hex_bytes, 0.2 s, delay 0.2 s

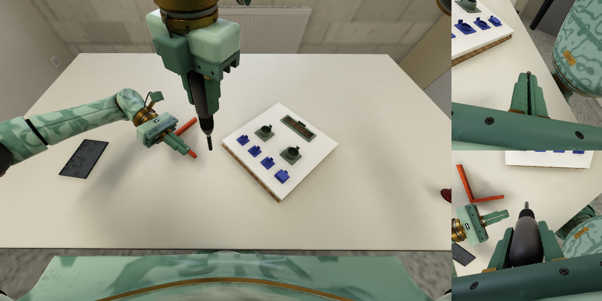R -40 200 228, 0 100 0, 82 0 -57, 34. L -118 395 249, 78 31 -54, -45 -31 -84, 2. Base. Head 0 58. Camera 512, 0 85 53, 100 0 0

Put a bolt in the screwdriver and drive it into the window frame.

7CF7C0873800800800FFF7FD7F686C7DE85D8F8FFF800800800800800
